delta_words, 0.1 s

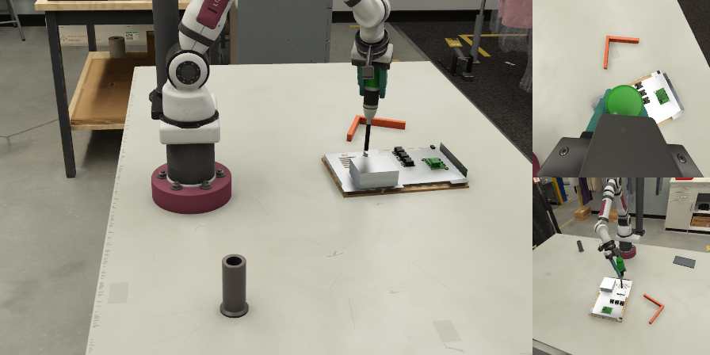R 248 553 1477, 15 87 48, 95 0 -30, 33. Camera 1496, 1 47 89, 100 -2 0

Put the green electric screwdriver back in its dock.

R up 1 near 1 close 9
